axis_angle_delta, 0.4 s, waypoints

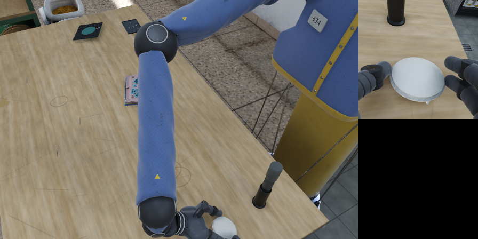R 601 213 810, -76 20 -62, 17 98 12, 78, tips 0 -51 176, 15 47 178, -15 52 178. Base. Camera 889 438 1696, -32 -58 -75, -88 47 1

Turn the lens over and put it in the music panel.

position: -0.2 0.0 0.7; rotation: -0.14 -0.78 0.62 17.3; gripper: 6.2; thumb: 0.0 0.3 0.0; index: 0.0 -0.1 0.0; middle: 0.0 -0.5 0.0
base: 0.0 0.0 0.0
